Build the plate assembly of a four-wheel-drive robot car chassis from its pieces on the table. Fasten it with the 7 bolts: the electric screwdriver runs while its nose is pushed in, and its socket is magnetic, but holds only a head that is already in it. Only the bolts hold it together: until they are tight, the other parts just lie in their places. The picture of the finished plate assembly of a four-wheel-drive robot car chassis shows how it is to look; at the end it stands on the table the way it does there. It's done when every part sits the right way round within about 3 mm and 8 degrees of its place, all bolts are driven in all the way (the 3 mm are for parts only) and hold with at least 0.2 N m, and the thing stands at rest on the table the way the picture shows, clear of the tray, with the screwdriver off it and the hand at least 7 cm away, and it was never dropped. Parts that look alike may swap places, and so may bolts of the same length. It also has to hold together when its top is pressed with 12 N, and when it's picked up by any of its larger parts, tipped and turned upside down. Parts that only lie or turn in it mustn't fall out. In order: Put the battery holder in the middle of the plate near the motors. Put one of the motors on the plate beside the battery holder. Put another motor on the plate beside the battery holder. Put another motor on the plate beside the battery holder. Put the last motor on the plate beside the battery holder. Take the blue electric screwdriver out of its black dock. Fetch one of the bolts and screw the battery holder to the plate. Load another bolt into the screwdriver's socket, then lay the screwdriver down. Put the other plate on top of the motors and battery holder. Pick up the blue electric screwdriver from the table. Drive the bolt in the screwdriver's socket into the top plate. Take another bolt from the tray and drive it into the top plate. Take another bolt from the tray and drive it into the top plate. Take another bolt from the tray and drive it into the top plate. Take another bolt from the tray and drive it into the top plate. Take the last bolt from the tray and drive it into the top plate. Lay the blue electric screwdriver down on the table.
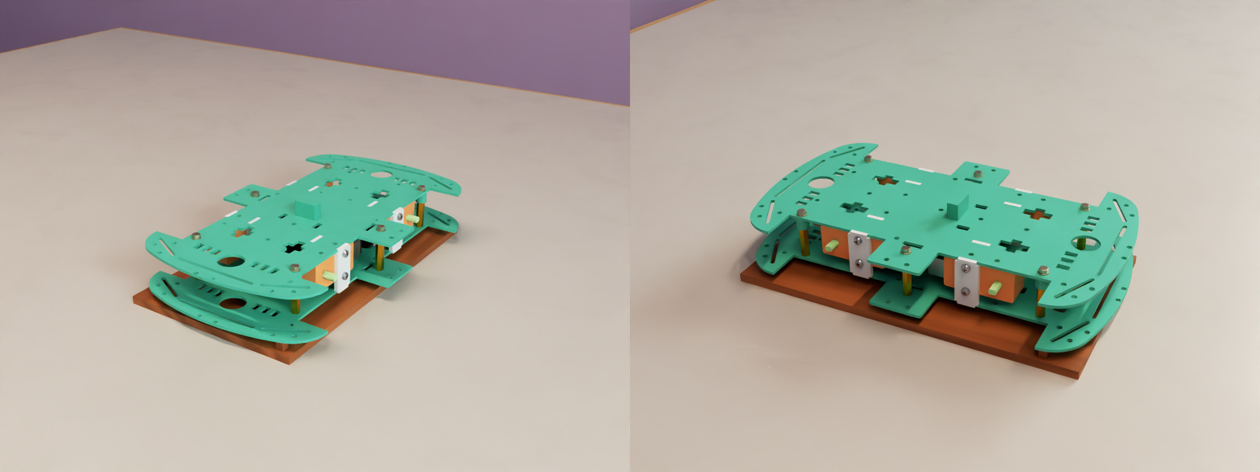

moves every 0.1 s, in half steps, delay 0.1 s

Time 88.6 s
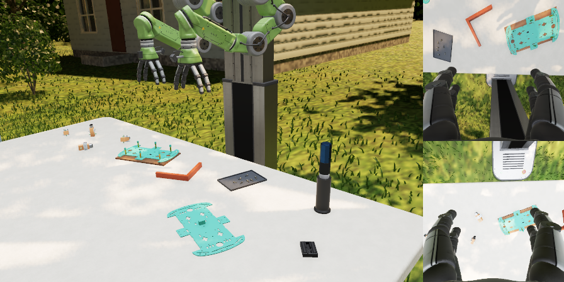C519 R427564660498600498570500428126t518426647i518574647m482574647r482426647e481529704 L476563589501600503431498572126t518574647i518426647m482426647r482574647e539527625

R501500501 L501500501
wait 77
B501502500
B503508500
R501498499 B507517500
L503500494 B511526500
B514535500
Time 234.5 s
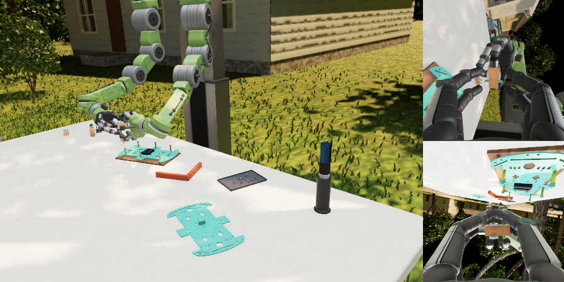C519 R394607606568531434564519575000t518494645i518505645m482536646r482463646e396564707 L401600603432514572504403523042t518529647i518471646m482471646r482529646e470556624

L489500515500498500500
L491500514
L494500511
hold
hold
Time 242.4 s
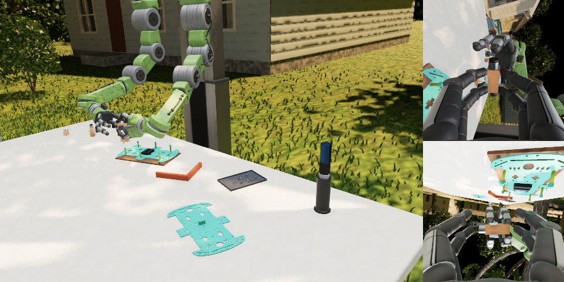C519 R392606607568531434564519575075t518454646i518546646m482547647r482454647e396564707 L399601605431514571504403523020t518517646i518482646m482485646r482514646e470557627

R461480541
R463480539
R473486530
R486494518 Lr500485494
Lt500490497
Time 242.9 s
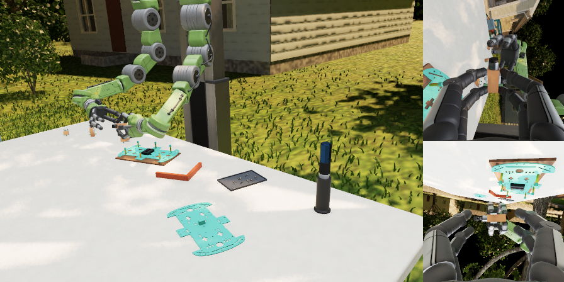C519 R384603615568531433564519574075t518454646i518546646m482547647r482454647e395563710 L399601605431514571504403523020t518517646i518482646m482485646r482514646e470557627

hold
hold
hold
R503496503 L500494503
R503484503e499484499 L500484503e499486499
R501468501e499466499 L503468503e499468499
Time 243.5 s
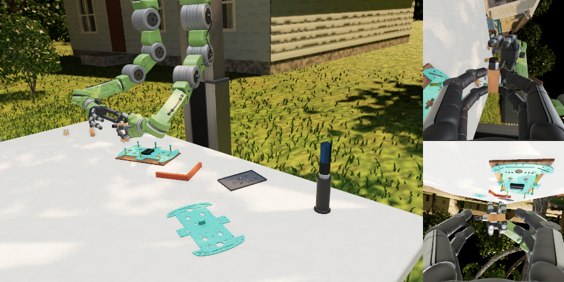C519 R384602615568531434564519575075t518454646i518546646m482547647r482454647e394563710 L399600605431514571504403523020t518517647i518482646m482485646r482514646e470557627

R499452501e497450497 L503452503e499452496
R500444503e497444497 L503444503m500515494e497444497
R500442503e499442499 L500442503e497444497
R501448501e499448499 L500448503e497450497
R503464503e499462499 L500462503
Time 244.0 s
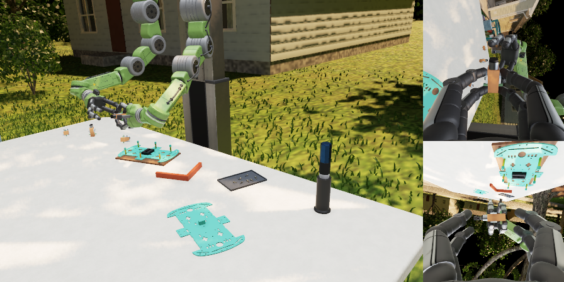C519 R384591615568531434564519575075t518454646i518546646m482547647r482454647e394551710 L399589605431514571504403523020t518517647i518482646m482485646r482514646e470545627

R501480501 L501480501
hold
hold
hold
hold
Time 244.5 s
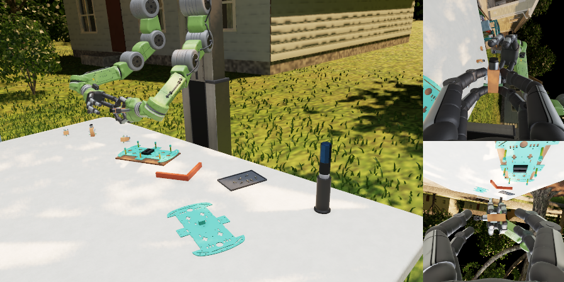C519 R384586615568531434564519575075t518454646i518546646m482547647r482454647e394547710 L399584605431514571504403523020t518517647i518482646m482485646r482514646e470541627

hold
hold
Lt500489496
hold
hold
hold
Li500517493
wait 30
Rm500499500r500501500
R497500511503502500500 L500500497493502498500
R490504522510504502500t500501500i500499500 L502504490486502496500
R475510541520508507500t500502500i500497500m500498500r500502500 L501510477469504493500
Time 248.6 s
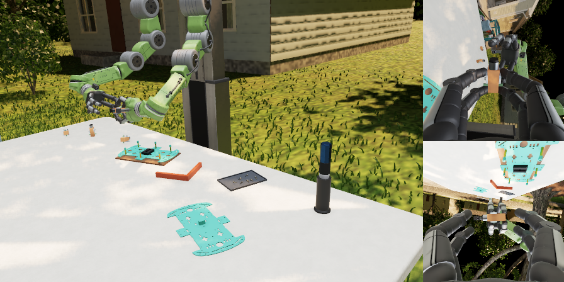C519 R384586615568531434564518574075t518454646i518546646m482546647r482454646e394547711 L399584605432515571504403525019t518517646i518482646m482485646r482514646e470541627

R462514559529510508500t500506500i500491500m500491500r500509500 L502520466452504489500
R454518574539514510500t500511499i500484499m500484499r500516499 L501524459438508486500
R451522583543516512500t500517497i500476496m500476496r500524496 L505530461433510483500
R451522585545516513500t500512499i500484498m500484498r500516498 L509530462430514480500
R451520585546516512500t500498501i500505501m500504501r500496501 L516530467429518478500
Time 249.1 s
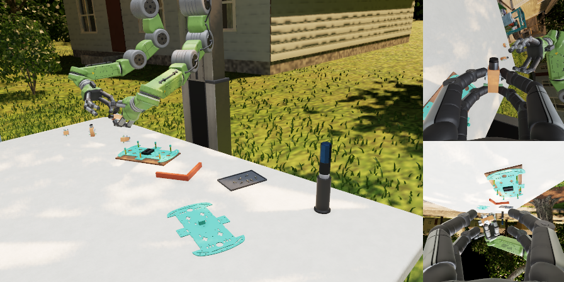C519 R374591631558553438571504570047t518467645i518529645m482530645r482470645e397545717 L400591596439550561497421562019t518517646i518482646m482485646r482514646e469541628

R451518583546516512500t500492502i500514503m500513503r500487503 L520528471432522475500
R449520584546518515500t500496501i500508502m500507502r500493502 L528530480436524474500
R449522584543520518500t500499500i500504500m500504500r500496500 L535532487439528472500
R448524585542522519500i500499500m500499500r500501500 L544534495441530467500
R448524585540524520500t500502500i500497500m500496500r500504500 L550534501442532463500
